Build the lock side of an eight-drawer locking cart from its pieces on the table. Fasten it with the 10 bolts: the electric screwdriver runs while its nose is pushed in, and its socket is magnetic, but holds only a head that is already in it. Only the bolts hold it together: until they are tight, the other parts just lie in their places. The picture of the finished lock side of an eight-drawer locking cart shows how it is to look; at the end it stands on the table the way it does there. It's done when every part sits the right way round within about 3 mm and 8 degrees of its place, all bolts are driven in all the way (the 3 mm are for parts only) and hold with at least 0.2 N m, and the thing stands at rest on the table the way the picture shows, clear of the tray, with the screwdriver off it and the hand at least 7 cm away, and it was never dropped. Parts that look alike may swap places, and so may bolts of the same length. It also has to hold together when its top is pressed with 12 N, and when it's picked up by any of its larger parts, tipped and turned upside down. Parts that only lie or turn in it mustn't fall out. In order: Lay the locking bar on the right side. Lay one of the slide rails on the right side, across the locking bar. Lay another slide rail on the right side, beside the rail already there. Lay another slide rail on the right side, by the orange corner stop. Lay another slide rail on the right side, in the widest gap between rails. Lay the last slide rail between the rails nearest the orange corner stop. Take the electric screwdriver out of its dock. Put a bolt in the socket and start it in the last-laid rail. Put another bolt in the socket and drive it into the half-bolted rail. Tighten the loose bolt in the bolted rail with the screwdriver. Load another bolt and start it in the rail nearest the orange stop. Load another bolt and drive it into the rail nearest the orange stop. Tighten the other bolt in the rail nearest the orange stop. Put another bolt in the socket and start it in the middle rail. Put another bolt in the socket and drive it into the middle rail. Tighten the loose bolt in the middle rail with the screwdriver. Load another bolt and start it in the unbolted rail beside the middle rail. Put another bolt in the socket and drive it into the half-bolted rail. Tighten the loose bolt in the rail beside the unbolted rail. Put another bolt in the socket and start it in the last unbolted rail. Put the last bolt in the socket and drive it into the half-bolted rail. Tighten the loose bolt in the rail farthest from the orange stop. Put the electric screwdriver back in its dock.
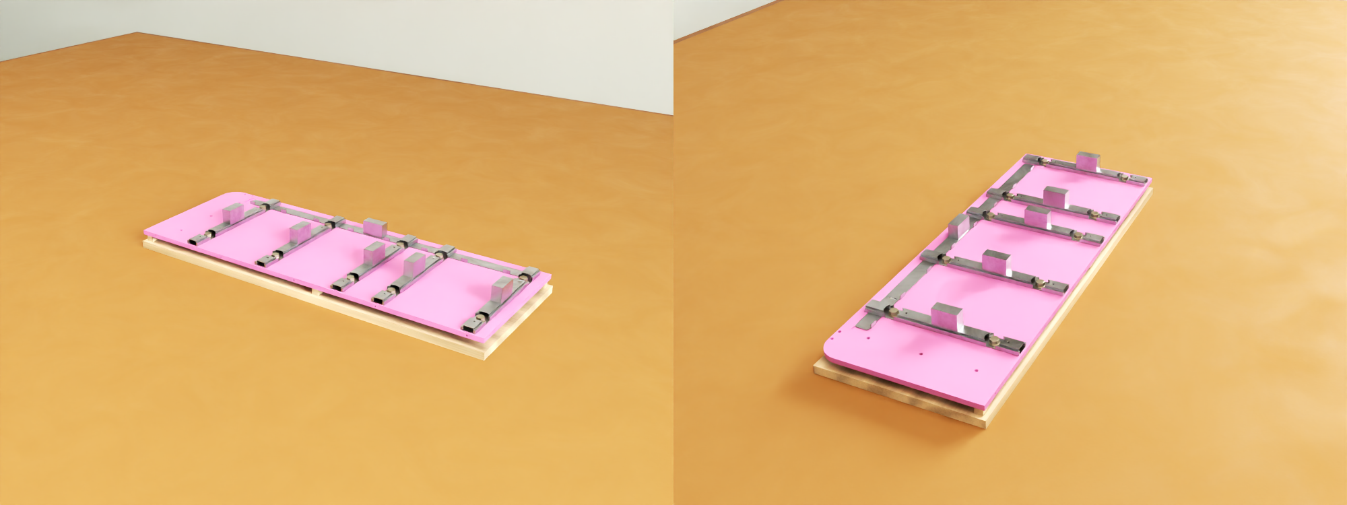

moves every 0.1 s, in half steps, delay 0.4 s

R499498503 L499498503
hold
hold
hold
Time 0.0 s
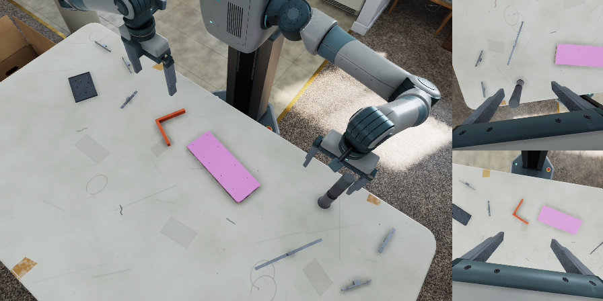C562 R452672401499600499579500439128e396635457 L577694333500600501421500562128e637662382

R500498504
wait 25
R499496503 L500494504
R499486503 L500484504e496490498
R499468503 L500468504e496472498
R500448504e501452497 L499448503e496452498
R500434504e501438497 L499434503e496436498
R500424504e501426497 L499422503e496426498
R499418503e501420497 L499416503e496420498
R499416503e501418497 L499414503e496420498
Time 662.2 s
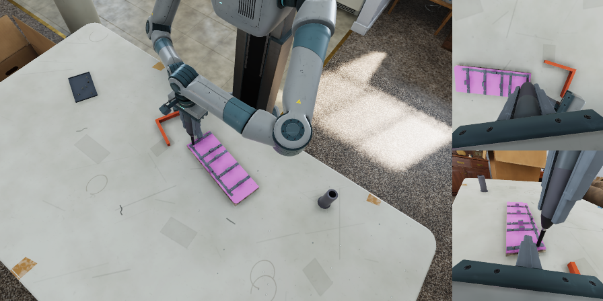C562 R482752400532549419407499463000e432734534 L475731397500600501421500562037e548667353

L501504502
hold
hold
hold
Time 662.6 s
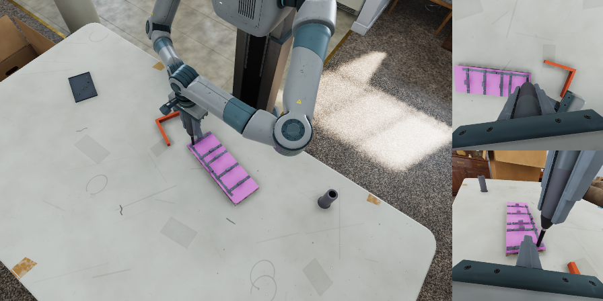C562 R482752400532549419407499463000e432734534 L475732397500600501421499562037e548667353

L503504501
hold
hold
hold
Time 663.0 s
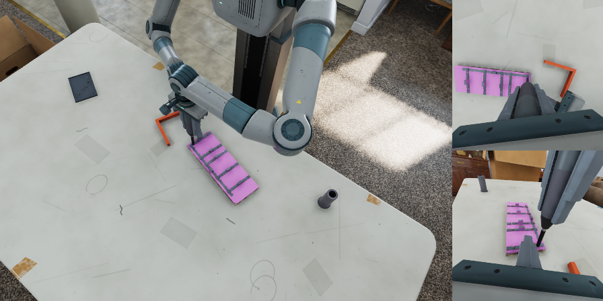C562 R482752400532549419407499463000e432734534 L475732397500600501421500562037e548667353

hold
L503504501
hold
hold
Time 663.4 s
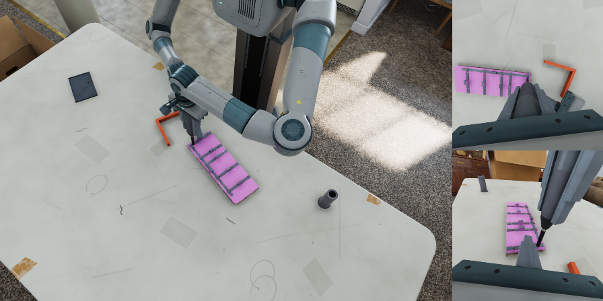C562 R482752400532549419407499463000e432734534 L475732397500600501421499562037e548667353

hold
L503504501
hold
hold
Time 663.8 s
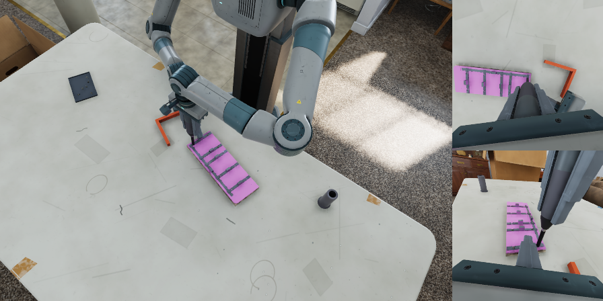C562 R482752400532549419407499463000e432734534 L475732397500600501421499562037e548667353

hold
L503504501
hold
hold
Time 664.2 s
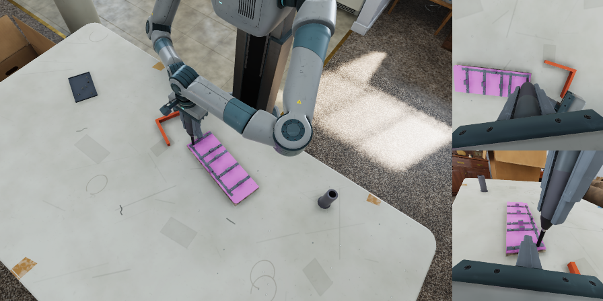C562 R482752400532549419407499463000e432734534 L475732397500600501421499561037e548667353

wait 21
R501510502
R501512502 L503502501
L503498501
L503494501
R502514503 L503490501
L501488502
L501490502
L501488502
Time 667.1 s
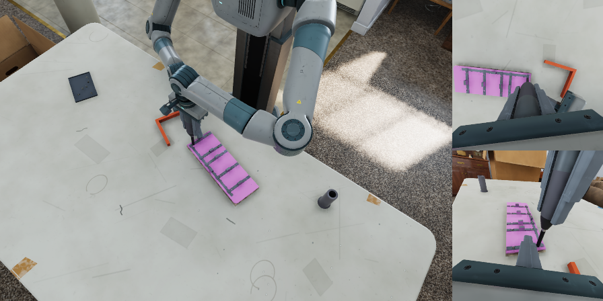C562 R482752400532548419407499463000e432734534 L475732397500600501421499562037e548667353

hold
hold
hold
hold
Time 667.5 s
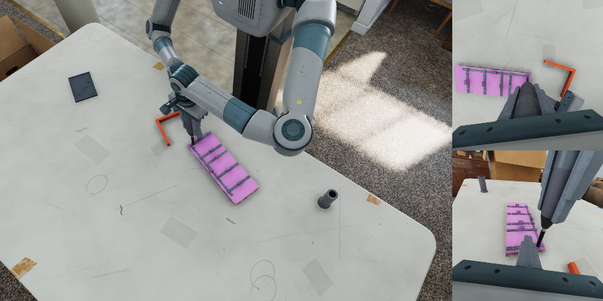C562 R482752400532548418407499463000e432734534 L475731397500600501421499562037e548667353

hold
hold
hold
Re489496493
Re468486484
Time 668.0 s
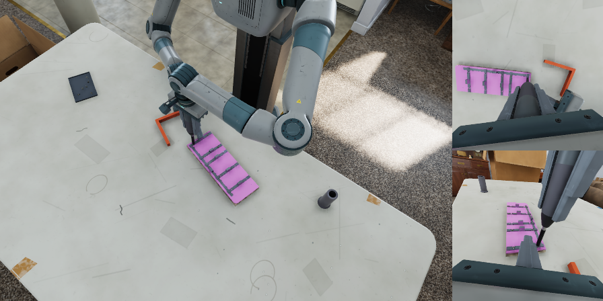C562 R482752400532548418407499463000e433734534 L475730397500600501421500562037e547666353

Re445474476
Re432466470
Re434464469
hold
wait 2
